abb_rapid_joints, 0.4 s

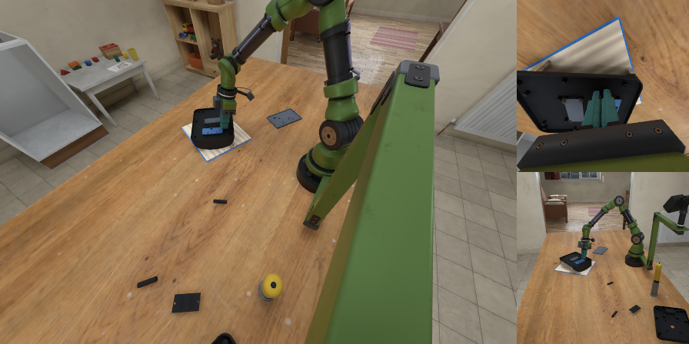R joints 34 28 34 111 -17 44 -63, 422 5 77, 14 20 -97, -79 61 1, 6. Camera 16 436 537, 29 -51 -81, -87 -49 0
MoveAbsJ [33.5,28.2,34.3,110.5,-17.5,44.1,-63.1], vmax, fine, tool0;
g_MoveTo 6.0;

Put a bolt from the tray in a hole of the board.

MoveAbsJ [33.8,28.3,34.3,111.1,-17.3,43.5,-63.1], vmax, fine, tool0;
g_MoveTo 0.0;
